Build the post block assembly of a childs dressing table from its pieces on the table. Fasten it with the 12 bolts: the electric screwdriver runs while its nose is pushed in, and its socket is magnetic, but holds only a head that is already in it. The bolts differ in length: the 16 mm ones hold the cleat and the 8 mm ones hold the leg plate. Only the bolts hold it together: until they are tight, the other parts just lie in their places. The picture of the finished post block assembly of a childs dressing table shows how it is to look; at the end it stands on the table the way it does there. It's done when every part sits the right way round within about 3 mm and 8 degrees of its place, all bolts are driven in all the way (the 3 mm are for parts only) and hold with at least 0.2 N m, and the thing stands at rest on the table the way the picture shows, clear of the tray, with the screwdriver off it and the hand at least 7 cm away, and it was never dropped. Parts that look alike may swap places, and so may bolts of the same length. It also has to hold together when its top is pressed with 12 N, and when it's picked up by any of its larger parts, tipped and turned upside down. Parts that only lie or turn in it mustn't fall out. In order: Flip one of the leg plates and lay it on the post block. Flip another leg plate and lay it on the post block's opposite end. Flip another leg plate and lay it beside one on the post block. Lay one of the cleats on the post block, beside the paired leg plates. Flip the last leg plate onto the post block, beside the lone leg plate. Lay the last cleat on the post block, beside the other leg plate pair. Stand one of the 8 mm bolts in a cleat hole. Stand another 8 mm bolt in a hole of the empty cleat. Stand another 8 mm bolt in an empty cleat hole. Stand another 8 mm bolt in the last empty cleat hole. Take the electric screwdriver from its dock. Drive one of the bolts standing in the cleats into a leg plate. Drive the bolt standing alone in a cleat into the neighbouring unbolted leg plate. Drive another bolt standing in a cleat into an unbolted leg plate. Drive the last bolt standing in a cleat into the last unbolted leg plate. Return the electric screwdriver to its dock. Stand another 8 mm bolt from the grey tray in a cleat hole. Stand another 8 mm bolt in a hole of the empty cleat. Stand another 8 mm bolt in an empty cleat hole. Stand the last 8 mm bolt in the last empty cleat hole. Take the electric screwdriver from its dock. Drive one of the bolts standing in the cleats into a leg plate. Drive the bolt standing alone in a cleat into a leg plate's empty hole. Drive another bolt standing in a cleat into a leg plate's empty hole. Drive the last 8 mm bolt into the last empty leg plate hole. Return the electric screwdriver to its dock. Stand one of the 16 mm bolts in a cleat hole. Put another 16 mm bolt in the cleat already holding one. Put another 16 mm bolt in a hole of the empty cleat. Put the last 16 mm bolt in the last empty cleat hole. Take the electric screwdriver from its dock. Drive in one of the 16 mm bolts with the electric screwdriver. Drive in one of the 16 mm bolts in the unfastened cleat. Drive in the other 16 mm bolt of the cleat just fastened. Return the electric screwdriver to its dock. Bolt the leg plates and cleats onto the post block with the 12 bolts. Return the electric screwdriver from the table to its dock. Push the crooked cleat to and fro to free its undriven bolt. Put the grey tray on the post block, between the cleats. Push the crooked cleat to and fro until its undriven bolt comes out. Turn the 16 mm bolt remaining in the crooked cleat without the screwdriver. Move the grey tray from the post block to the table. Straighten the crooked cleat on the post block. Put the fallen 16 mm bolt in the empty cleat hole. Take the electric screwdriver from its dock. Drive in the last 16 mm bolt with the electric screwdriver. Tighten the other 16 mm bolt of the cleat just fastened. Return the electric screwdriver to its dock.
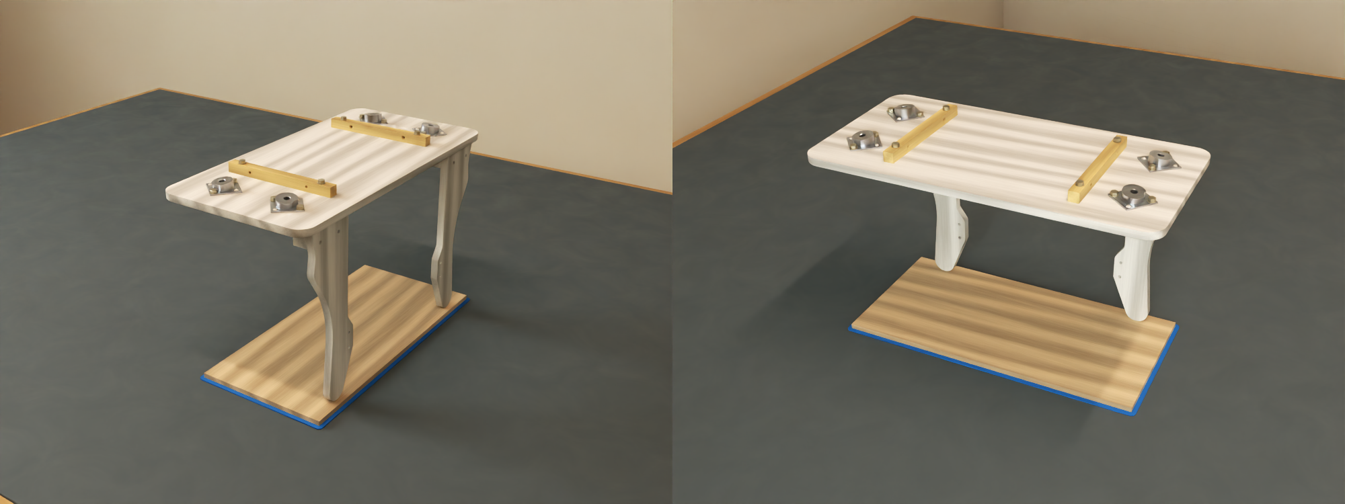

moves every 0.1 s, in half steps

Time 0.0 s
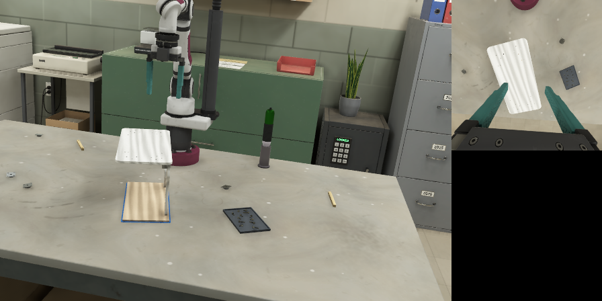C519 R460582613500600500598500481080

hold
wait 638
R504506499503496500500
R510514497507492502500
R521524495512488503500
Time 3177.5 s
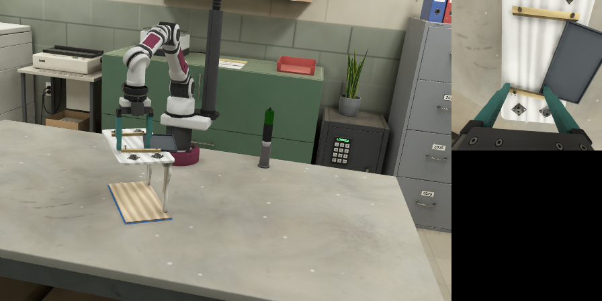C519 R443617587500600500592500539071

hold
hold
hold
hold
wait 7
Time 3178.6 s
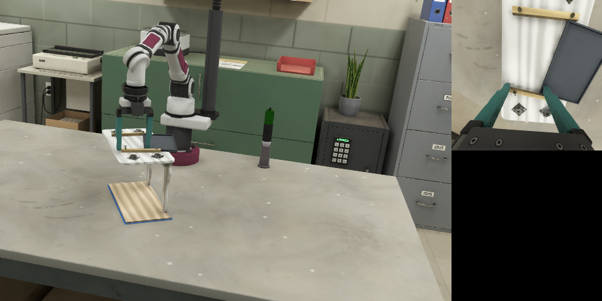C519 R443617587500600500592500539071

hold
hold
hold
hold
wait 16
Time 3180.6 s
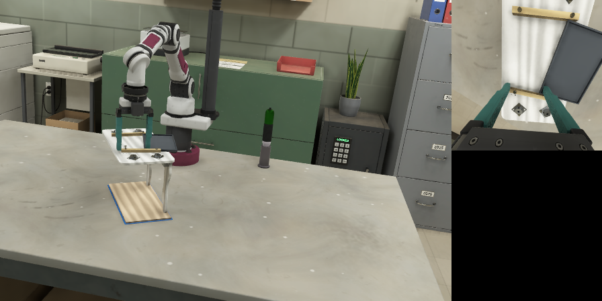C519 R443617587500600500592500539071

hold
hold
hold
hold
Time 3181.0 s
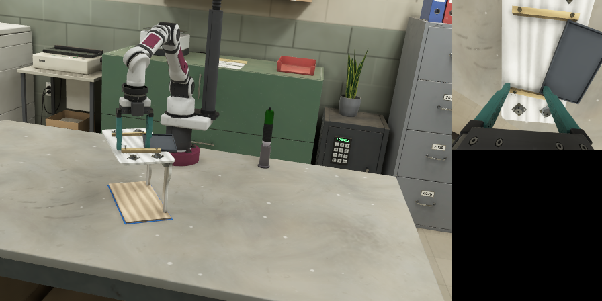C519 R443617587500600500592500539071

hold
hold
hold
hold
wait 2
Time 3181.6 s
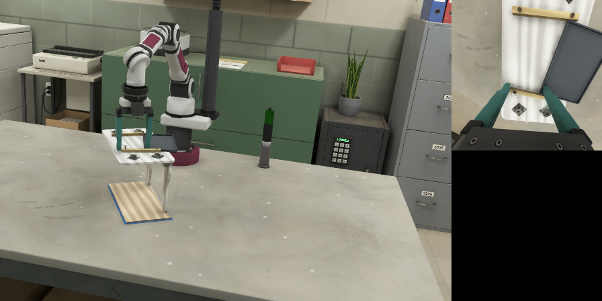C519 R443617587500600500592500539071

hold
hold
hold
hold
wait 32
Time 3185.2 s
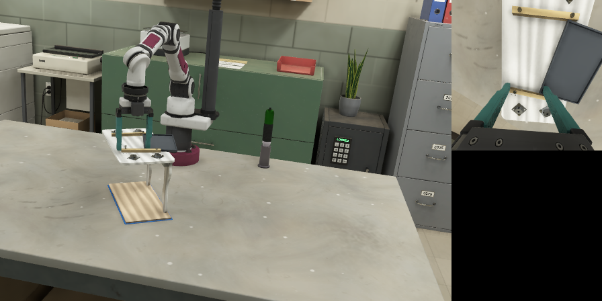C519 R443617587500600500592500539071

hold
hold
hold
hold
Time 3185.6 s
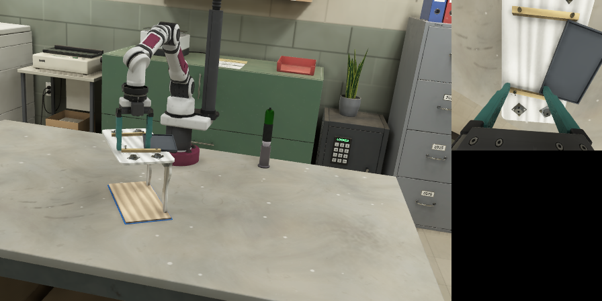C519 R443617587500600500592500539071

hold
hold
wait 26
R501500502500496500514
hold
